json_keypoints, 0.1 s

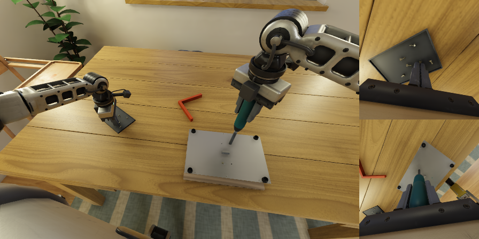R 445 -60 225, 0 0 -100, -57 -82 0, 31. L 435 423 15, 0 0 -100, -87 -49 0, 2. Base. Head 18 50. Camera 113 23 543, 61 20 -77, 31 -95 0
{"right": {"points": [445.0, -59.6, 345.4, 459.5, -39.0, 225.3, 430.6, -81.0, 225.4]}, "left": {"points": [434.7, 422.7, 135.0, 425.7, 417.6, 15.0, 444.7, 428.1, 15.1]}, "base": [0.0, 0.0, 0.000], "head": [0.312, 0.873]}

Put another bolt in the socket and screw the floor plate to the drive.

{"right": {"points": [445.0, -59.8, 343.4, 456.6, -43.1, 223.4, 433.5, -76.8, 223.4]}, "left": {"points": [434.7, 422.8, 134.1, 426.4, 418.1, 14.1, 444.1, 427.9, 14.2]}, "base": [0.1, 0.1, 0.000], "head": [0.311, 0.872]}
